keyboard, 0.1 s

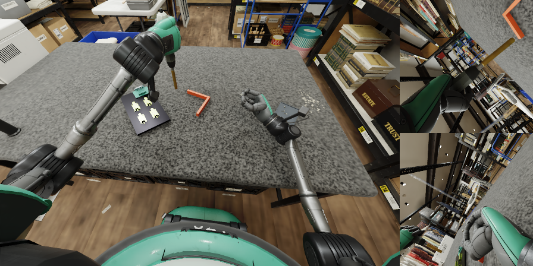R 143 357 403, -96 -22 19, 20 -2 98, 0, tips 18 40 106, 19 53 107, 7 45 63, -10 43 56, -22 42 51. L -128 180 476, -50 5 87, -86 -12 -49, 0, tips 34 -64 103, 20 -39 66, 5 -38 66, -9 -34 62, -22 -32 59. Base. Camera 508, -1 83 55, 100 1 0

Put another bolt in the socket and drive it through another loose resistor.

R> a6 r1 q1 L> d22 r6 w2 e3
